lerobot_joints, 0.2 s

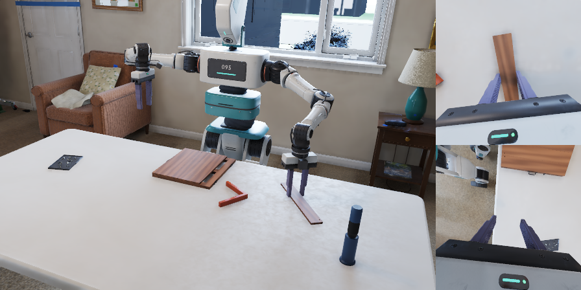R joints 97 69 -79 116 -80 105 -42, 385 -322 233, 0 0 -100, 100 0 0, 68. L joints 65 55 -70 64 -102 83 -138, 525 469 16, 0 0 -100, -58 82 0, 44. Torso joints 328. Base. Camera 1922 715 767, -86 -36 -37, -40 92 3
{"right_j1.pos": 96.8, "right_j2.pos": 69.2, "right_j3.pos": -78.6, "right_j4.pos": 115.6, "right_j5.pos": -79.8, "right_j6.pos": 104.5, "right_j7.pos": -41.8, "right_grip.pos": 53, "left_j1.pos": 64.8, "left_j2.pos": 55.4, "left_j3.pos": -70.3, "left_j4.pos": 64.0, "left_j5.pos": -102.2, "left_j6.pos": 82.6, "left_j7.pos": -137.8, "left_grip.pos": 34, "t1.pos": 327.6, "forward.pos": 0.0, "left.pos": 0.0, "turn_left.pos": 0.0}

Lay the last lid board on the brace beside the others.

{"right_j1.pos": 96.8, "right_j2.pos": 69.2, "right_j3.pos": -78.6, "right_j4.pos": 115.7, "right_j5.pos": -79.8, "right_j6.pos": 104.5, "right_j7.pos": -41.8, "right_grip.pos": 53, "left_j1.pos": 65.5, "left_j2.pos": 55.5, "left_j3.pos": -70.1, "left_j4.pos": 64.3, "left_j5.pos": -102.1, "left_j6.pos": 83.4, "left_j7.pos": -137.7, "left_grip.pos": 24, "t1.pos": 327.7, "forward.pos": 0.0, "left.pos": 0.0, "turn_left.pos": 0.0}
